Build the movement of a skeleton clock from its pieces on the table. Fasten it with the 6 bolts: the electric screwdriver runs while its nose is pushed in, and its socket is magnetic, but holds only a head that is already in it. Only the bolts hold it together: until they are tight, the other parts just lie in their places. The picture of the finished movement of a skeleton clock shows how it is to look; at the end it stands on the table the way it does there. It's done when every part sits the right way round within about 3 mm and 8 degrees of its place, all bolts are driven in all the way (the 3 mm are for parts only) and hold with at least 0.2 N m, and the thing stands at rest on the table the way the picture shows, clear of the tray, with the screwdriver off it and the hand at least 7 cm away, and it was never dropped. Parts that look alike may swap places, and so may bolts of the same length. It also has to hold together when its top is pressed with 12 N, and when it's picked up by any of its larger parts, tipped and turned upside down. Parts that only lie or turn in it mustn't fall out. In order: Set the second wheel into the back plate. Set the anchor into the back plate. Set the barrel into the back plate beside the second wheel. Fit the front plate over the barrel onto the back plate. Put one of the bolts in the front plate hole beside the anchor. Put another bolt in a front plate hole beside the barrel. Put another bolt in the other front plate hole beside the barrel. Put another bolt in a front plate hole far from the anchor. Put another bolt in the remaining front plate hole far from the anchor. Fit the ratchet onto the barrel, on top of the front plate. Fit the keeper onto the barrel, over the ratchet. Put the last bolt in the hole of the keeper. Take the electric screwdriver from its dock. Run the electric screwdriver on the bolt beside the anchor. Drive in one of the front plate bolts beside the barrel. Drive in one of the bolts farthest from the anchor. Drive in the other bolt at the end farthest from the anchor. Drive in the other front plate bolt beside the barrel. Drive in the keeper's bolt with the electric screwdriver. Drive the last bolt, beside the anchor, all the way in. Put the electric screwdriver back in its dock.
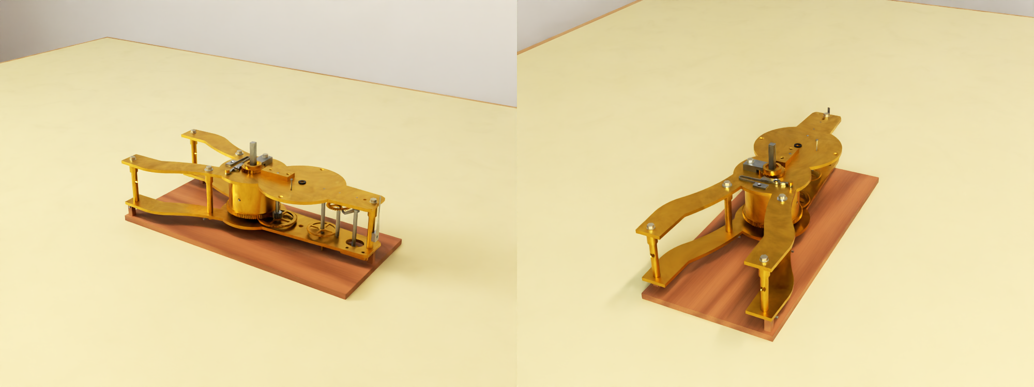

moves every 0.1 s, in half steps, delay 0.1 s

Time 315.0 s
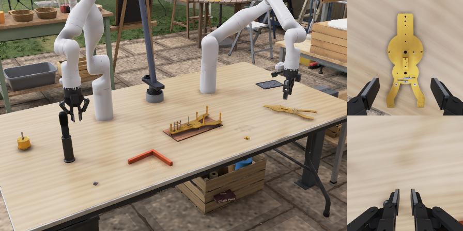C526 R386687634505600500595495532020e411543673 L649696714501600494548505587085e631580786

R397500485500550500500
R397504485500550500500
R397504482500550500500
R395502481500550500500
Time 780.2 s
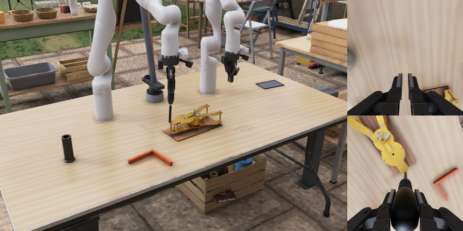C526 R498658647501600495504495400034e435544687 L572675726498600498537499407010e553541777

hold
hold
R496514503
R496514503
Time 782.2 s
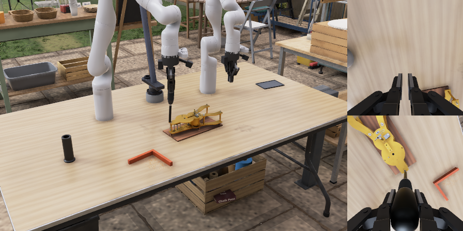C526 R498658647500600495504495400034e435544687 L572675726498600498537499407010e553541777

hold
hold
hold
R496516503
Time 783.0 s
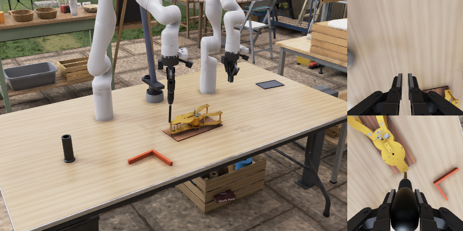C526 R498658647500600495504495400034e435545687 L572675726498600498537499407010e553541777

hold
R496516503
hold
hold
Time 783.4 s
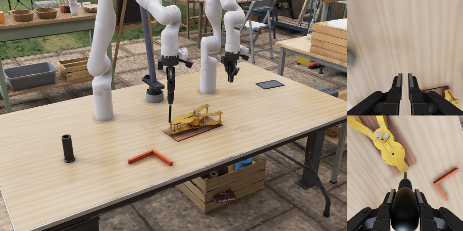C526 R498658647500600495504495400034e435544687 L572675726498600498537499407010e553541777

hold
hold
hold
R498514504
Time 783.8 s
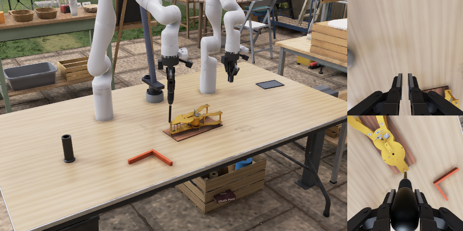C526 R498658647500600495504495400034e435544687 L572675726498600498537499407010e553541777

hold
hold
R496516503
hold
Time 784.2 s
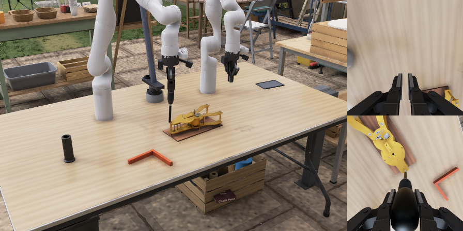C526 R498658647500600495504495400034e435545687 L572675726498600498537499407010e553541777

hold
R496514503
hold
hold
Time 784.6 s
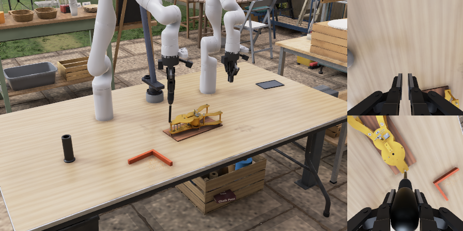C526 R498658647500600495504495400034e435544687 L572675726498600498537499407010e553541777

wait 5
R496516503
hold
hold
hold
hold
R496514503
hold
hold
R496516503
hold
hold
hold
R498514504
hold
hold
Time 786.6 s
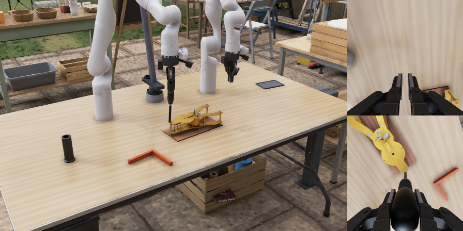C526 R498658647500600495504495400034e435544687 L572675726498600498537499407010e553541777

R496516503
hold
hold
R496514503
hold
hold
hold
R496516503
hold
hold
R496514503
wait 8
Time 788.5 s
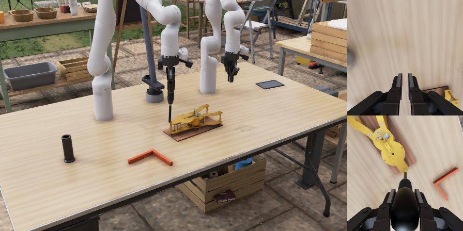C526 R498658647500600495504495400034e435544687 L572675726498600498537499407010e553541777

hold
hold
R498516504
hold
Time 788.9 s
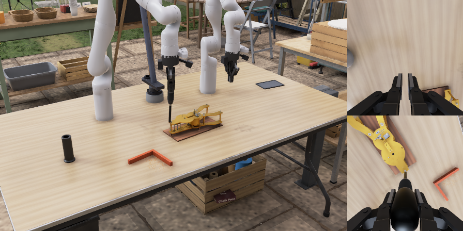C526 R498658647500600495504495400034e435544687 L572675726498600498537499407010e553541777

hold
R496516503
R496514503
hold
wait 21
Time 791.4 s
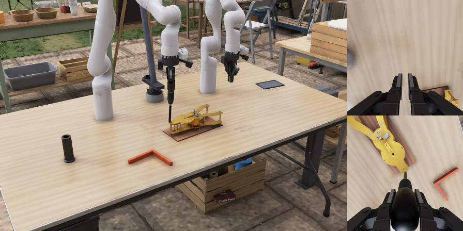C526 R498658647500600495504495400034e435545687 L572675726498600498537499407010e553541777

hold
hold
hold
hold
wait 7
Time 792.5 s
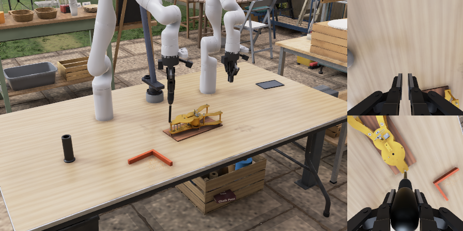C526 R498658647500600495504495400034e435545687 L572675726498600498537499407010e553541777

hold
hold
hold
hold
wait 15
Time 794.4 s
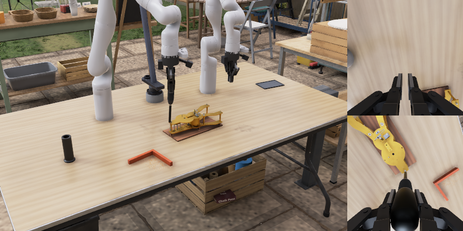C526 R498658647500600495504495400034e435545687 L572675726498600498537499407010e553541777

hold
hold
hold
hold
